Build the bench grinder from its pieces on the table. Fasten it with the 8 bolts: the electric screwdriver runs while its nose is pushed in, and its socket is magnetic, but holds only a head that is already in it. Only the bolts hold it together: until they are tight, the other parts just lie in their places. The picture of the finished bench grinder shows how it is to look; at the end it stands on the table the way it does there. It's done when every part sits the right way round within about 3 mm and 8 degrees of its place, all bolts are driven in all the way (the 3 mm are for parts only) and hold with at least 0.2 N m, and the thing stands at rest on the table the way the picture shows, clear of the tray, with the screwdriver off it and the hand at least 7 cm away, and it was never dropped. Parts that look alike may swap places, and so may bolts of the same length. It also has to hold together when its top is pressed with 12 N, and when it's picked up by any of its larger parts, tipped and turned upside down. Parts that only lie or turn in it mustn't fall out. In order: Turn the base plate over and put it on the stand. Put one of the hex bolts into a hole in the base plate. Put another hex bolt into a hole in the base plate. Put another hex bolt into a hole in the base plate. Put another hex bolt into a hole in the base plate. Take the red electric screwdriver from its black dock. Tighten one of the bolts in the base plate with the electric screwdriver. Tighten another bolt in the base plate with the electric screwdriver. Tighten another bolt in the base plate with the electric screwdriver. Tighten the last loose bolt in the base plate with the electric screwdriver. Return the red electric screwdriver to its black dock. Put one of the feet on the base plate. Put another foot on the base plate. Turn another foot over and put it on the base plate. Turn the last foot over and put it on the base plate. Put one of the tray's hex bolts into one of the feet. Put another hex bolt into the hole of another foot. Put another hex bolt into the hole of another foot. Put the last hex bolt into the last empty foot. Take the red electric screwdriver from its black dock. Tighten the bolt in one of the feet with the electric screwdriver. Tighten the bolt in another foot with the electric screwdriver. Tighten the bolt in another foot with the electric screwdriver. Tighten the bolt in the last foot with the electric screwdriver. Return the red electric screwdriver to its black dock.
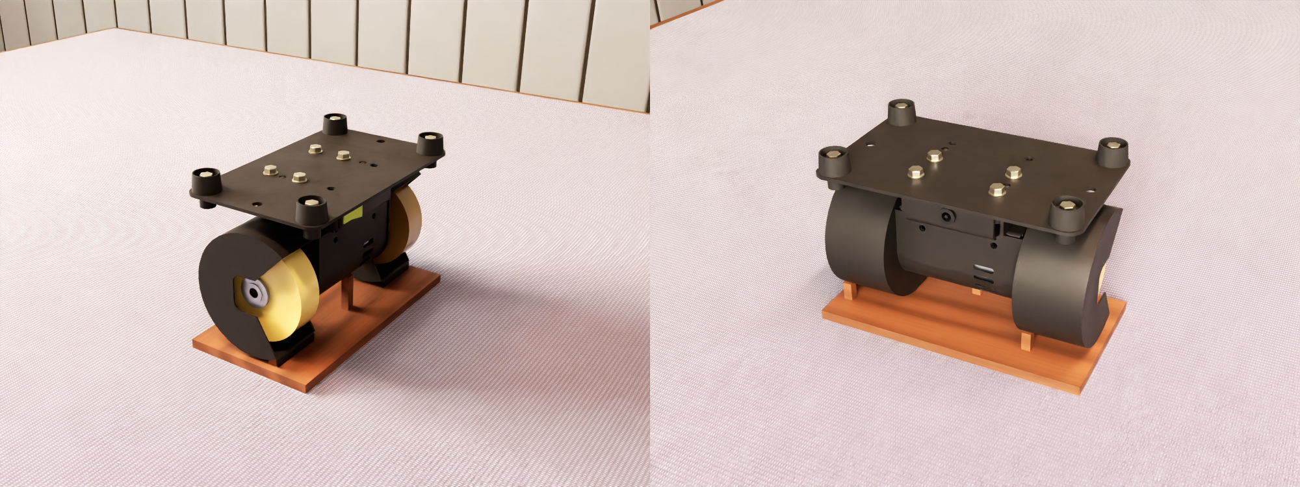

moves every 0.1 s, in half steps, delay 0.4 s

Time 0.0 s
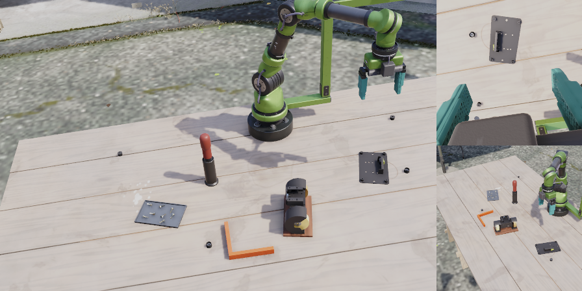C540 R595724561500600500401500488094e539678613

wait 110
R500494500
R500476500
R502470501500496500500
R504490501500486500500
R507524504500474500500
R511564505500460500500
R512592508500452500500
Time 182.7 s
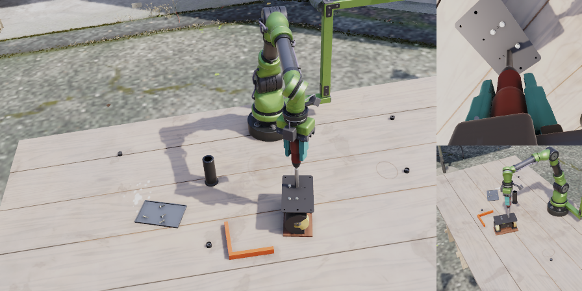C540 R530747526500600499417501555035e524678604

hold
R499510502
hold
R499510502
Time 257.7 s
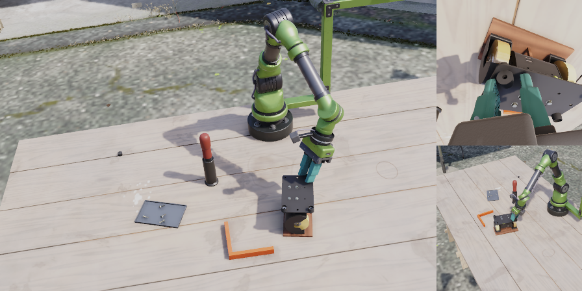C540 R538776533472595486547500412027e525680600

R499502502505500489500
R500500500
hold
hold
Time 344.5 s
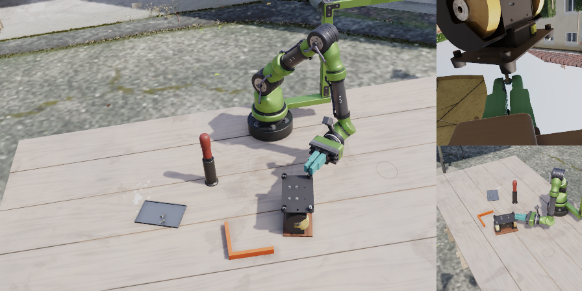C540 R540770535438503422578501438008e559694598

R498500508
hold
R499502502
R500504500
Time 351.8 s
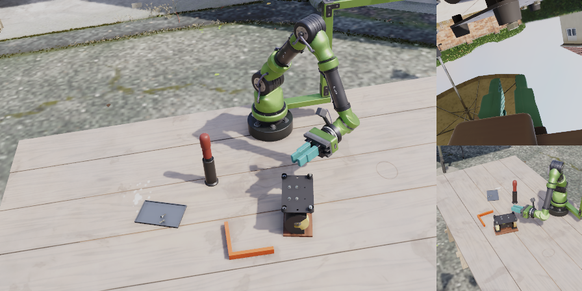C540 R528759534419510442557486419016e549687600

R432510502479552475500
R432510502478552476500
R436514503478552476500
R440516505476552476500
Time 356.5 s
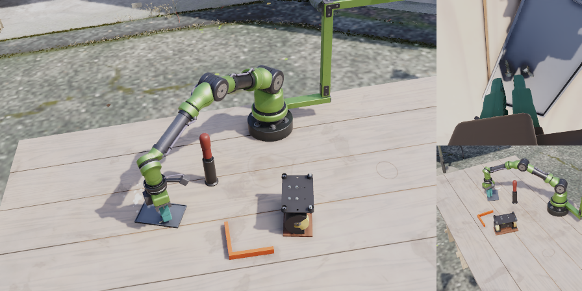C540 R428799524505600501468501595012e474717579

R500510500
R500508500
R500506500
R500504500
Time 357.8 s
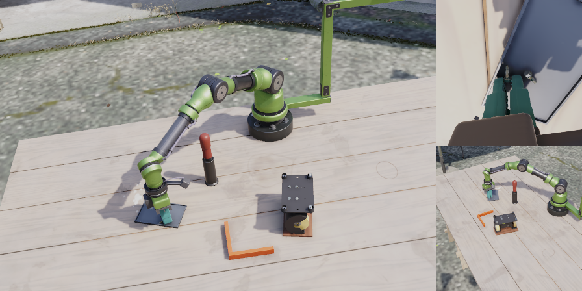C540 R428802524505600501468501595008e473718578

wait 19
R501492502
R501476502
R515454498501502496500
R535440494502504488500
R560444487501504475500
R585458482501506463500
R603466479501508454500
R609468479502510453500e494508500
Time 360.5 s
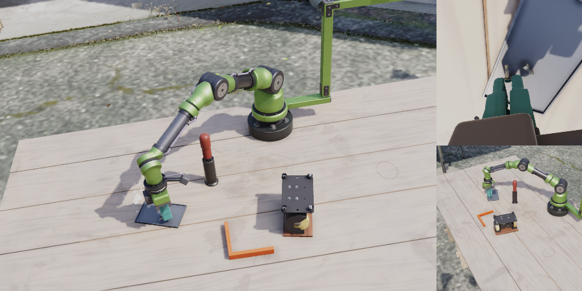C540 R429797524506600501469501595008e474715579

R610468477504510453500
R611468480505508451500
R613468478505508451500
R609466479505508451500
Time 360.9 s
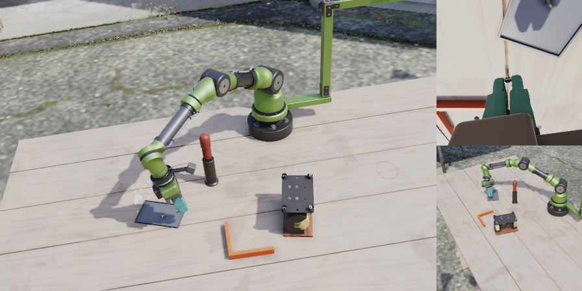C540 R447787520531595501474508596008e476714579

R608464477506506452500
R608464475506506452500
R608464477506506452500
R606462482508506452500
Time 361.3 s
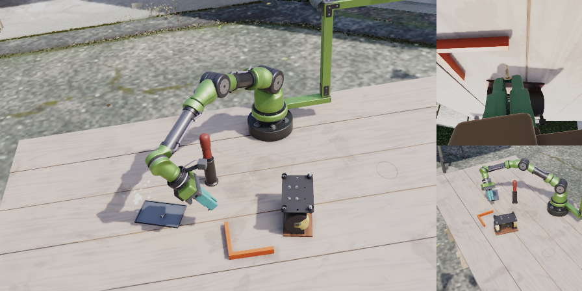C540 R471779515563578500485513598008e476715578

R604464482508504454500
R601466479507504456500
R581480481505502462500
R558500488504502472500
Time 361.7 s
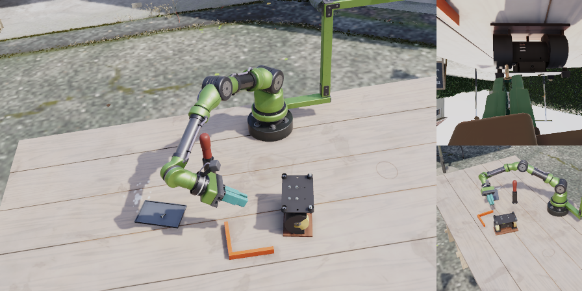C540 R495771509586550499494512599008e477717576

R531516493503502484500
R511520497
R502516499
R500508500
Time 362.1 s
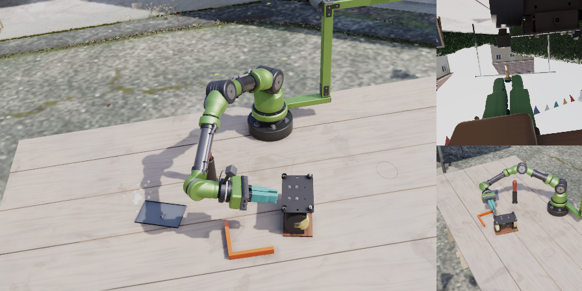C540 R516764505598520499500508600008e480719573

hold
hold
hold
hold
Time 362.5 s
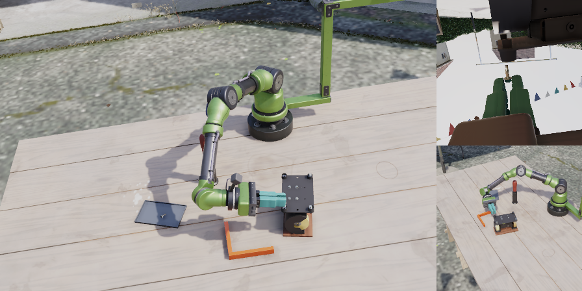C540 R520768504599513498501507600008e480723571

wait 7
R499504502
R499506504
R498508506
R499506504
R506504502
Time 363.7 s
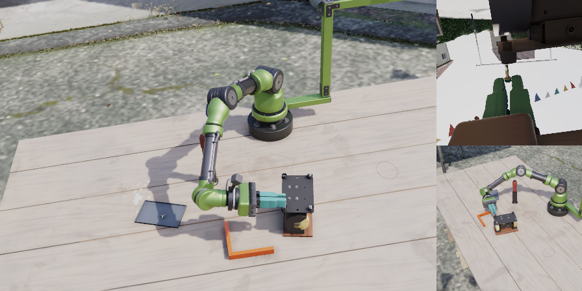C540 R520768504599513498501507600008e480723571

R508502502
R505500506
R498498506
R494498505
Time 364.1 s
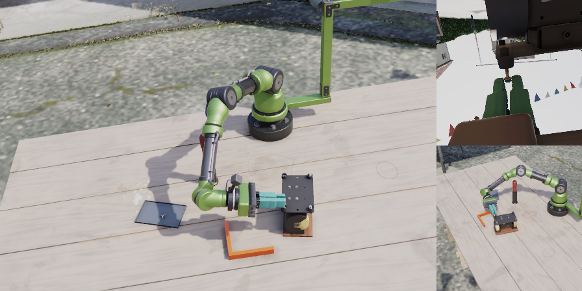C540 R520769505599513498501507600008e480723571

R493500504
R491500501
R492500498
R495500494
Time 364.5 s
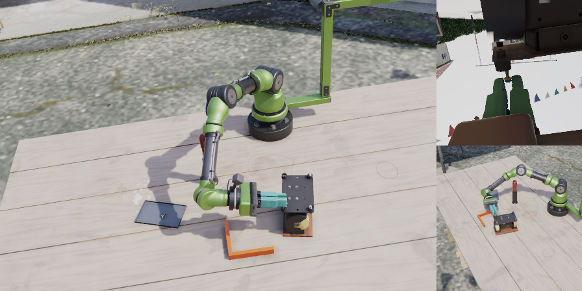C540 R521770506599513498501507600008e480722572

R499500491
R500500492
R502500492
R506500495
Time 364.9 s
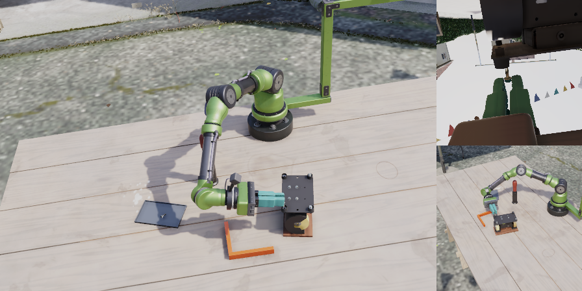C540 R519770506599513498501507600008e479722572

R509500499
R508500500
R507500504
R505500506
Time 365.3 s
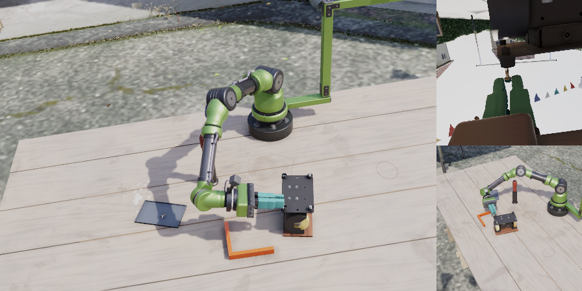C540 R519770504599513498501507600008e479724571

R503500505
R500498506
R496498505
R494498500
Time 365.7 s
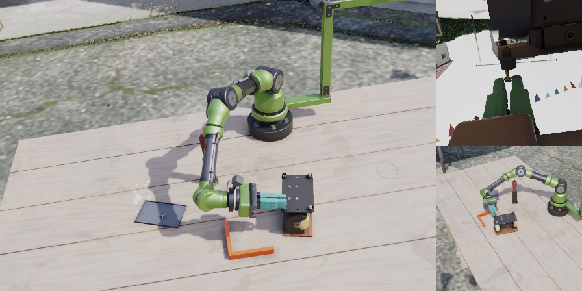C540 R521770504599513498501507600008e480723571

R493500496
hold
R500502500
R500504500
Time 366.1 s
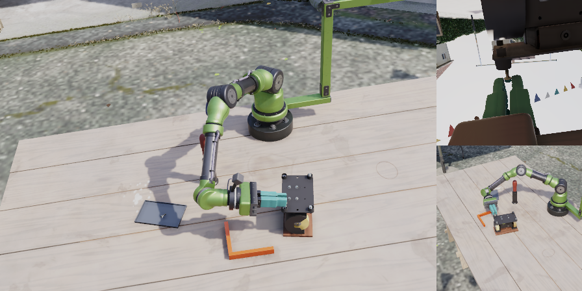C540 R521769505599513498501507600008e480722572

R500506500
R500506500
R500506500
R500506500
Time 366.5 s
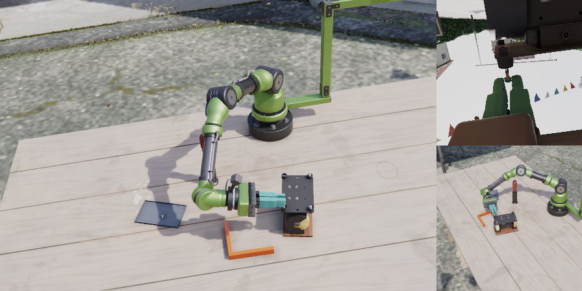C540 R520769505599513498501507600008e480723571

R502506501
R502504501
hold
hold
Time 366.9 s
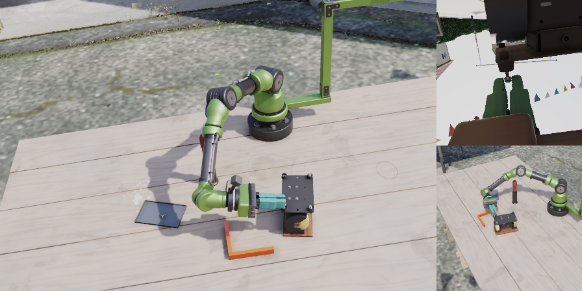C540 R520770505599513498501507600008e480723571

hold
hold
hold
hold
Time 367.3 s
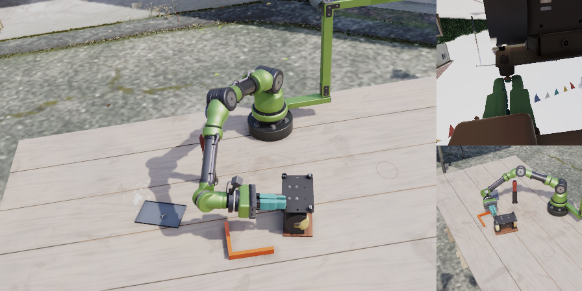C540 R520771505599513498501507600008e480724571

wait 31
R498498499500500500515
R498498499500500500508
hold
hold
hold
hold
hold
R500492500
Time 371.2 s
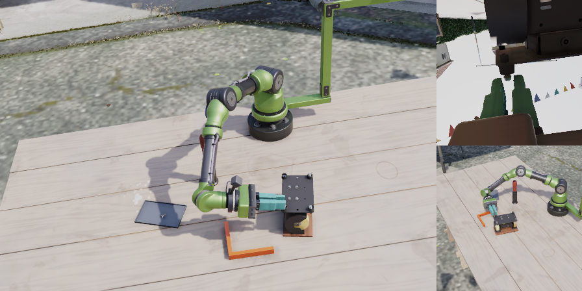C540 R520771505599513498501507600016e479724571

R500480500
R498458499502500501500
R494440498504500501500
R479454502514504509500
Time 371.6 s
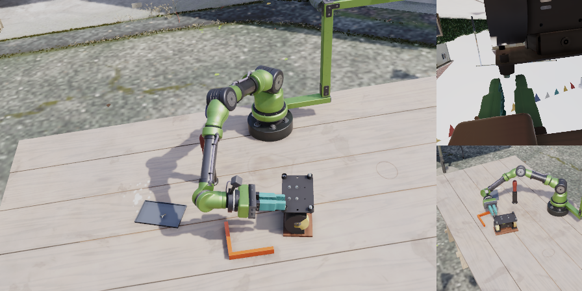C540 R520771505599513498501507600016e479724571

R462484507526508518500
R446506511537512524500
R437520514542514527500
R431526514545518531500
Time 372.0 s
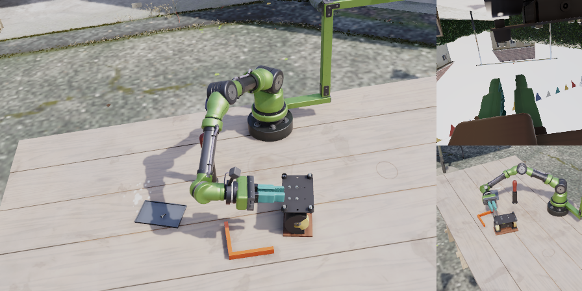C540 R519761505599514498502504600016e480719573

R430526516544522532530
R430524516544526532500
R428524516543528532500
R426524515541530531500
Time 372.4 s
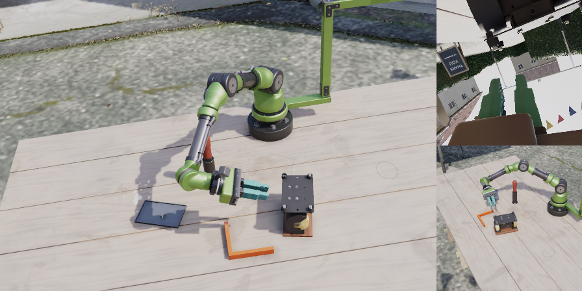C540 R506763508594534495513477596016e481713575

R427524513539532531500
R427524513537536530500
R427524513533538529500
R426524515531540528500
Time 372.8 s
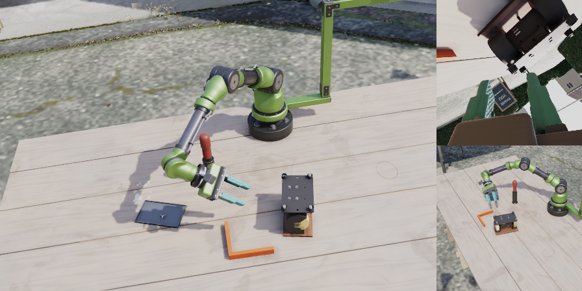C540 R490769512582557493540453579046e483709577

R426524515530542530500
R424524514527544529500
R424524514525546528500
R424522514522548530500
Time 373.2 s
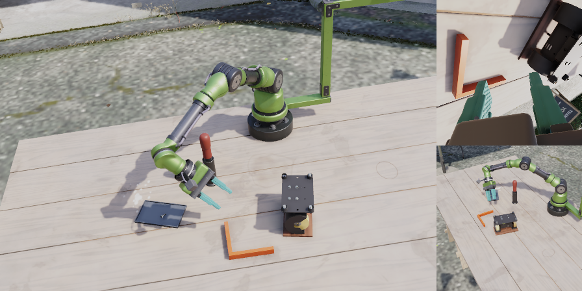C540 R474774515565575491569447549046e485708577

R425522513518548529500
R423520514516550528500
R422520516514552529500
R422520516510552528500
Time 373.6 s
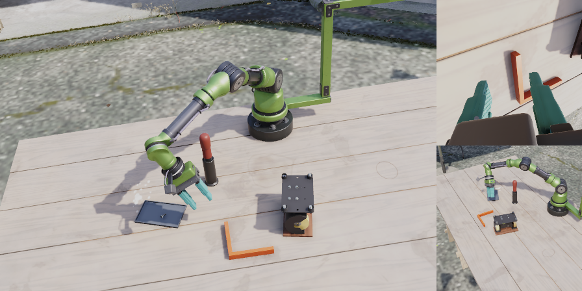C540 R458779518543589489590458510046e487707576

R424520516506552527500e506504494
R426518517502550528500
R430520516500548527500
R446530511500538521500
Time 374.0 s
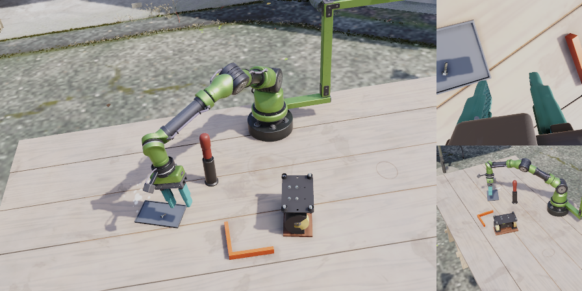C540 R440784522519598488593479470046e490708574

R464542508500526513500
R482542503498512508500
R493534502499504504500
R499520502
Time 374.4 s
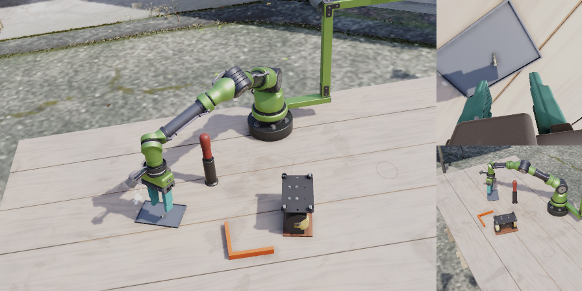C540 R425789526495599488578497438046e492710572

hold
hold
hold
hold
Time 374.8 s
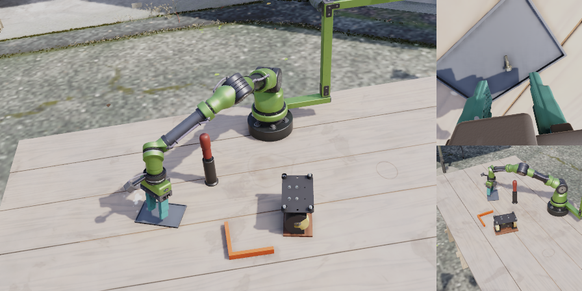C540 R421797527489599488572500431046e492714570

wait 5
R501500498500500500472
R501504498
R501506498
R501508498
R501510498
R498510499
